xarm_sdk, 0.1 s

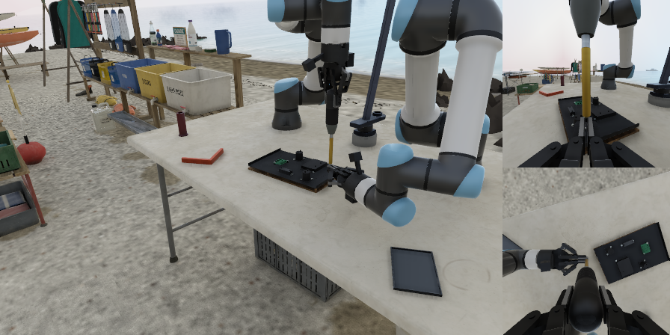R 452 206 322, 1 -1 -100, -26 -97 0, 36. L 456 223 97, -26 -97 0, -97 26 0, 2. Camera 1263 898 590, -54 -73 -41, -79 61 -6
right.set_servo_cartesian([452.1, 206.1, 321.6, 179.8, -0.6, -14.9])
right.set_gripper_position(359)
left.set_servo_cartesian([456.1, 223.0, 97.3, -149.9, -89.7, -134.9])
left.set_gripper_position(24)

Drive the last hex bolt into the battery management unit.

right.set_servo_cartesian([452.0, 206.1, 318.9, 179.8, -0.6, -14.9])
right.set_gripper_position(206)
left.set_servo_cartesian([456.1, 223.0, 97.5, -150.1, -89.8, -134.7])
left.set_gripper_position(29)
